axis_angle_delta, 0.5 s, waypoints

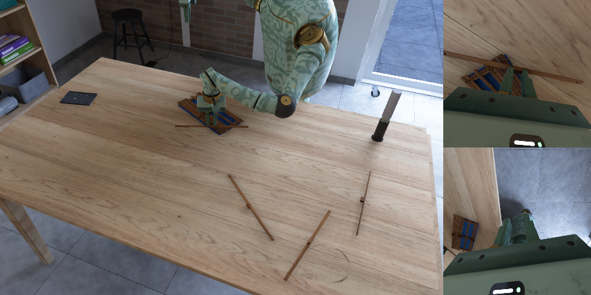R 490 -320 267, 0 0 -100, -45 -89 0, 27. L 547 265 57, 0 0 -100, 95 -31 0, 17. Base. Camera 863 1333 948, -23 -69 -68, -95 32 1

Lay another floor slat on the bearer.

right position: 0.0 0.0 0.0; rotation: 0.89 -0.34 0.29 0.2
left position: -2.2 -9.5 0.0; rotation: -0.01 0.01 -1.00 32.8; gripper: 0.0
base: 0.0 0.0 0.0
